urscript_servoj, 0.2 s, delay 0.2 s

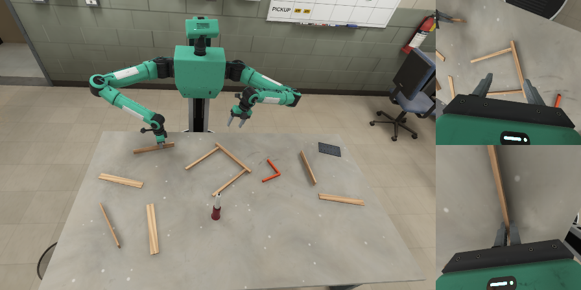R joints 95 54 -119 123 -102 68 -35, 452 -247 29, 0 0 -100, -96 -28 0, 7. L joints 77 57 -61 123 97 -91 79, 481 203 248, 7 -30 -95, -20 93 -31, 70. Torso joints 570. Base. Camera 1468 -22 1127, -68 10 -73, 6 100 8
servoj([1.6553, 0.9396, -2.0686, 2.1491, -1.7725, 1.1850, -0.6162]) # right
rq_move(238) # right
servoj([1.3394, 0.9931, -1.0606, 2.1547, 1.6996, -1.5903, 1.3702]) # left
rq_move(93) # left
set_torso([0.570])
set_base([0.000, 0.000, 0.0000])

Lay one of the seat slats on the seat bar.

servoj([1.6916, 0.9538, -2.0437, 2.1672, -1.7284, 1.2229, -0.6280]) # right
rq_move(255) # right
set_base([0.000, 0.000, 0.0001])
